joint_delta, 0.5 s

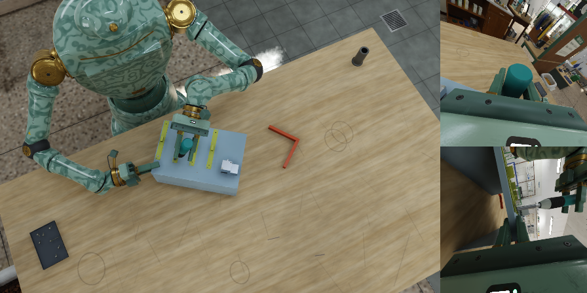R joints 47 40 -42 102 143 -48 25, 530 -50 129, 15 99 1, -1 -1 100, 12. L joints 81 34 -46 123 65 -77 79, 596 45 311, 74 -60 -30, -51 -79 34, 34. Torso joints 188. Base. Camera 943 8 1384, -29 13 -95, 43 90 0

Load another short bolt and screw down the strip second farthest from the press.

R501499497493498498501488 L481518519484516539483466 B500500500
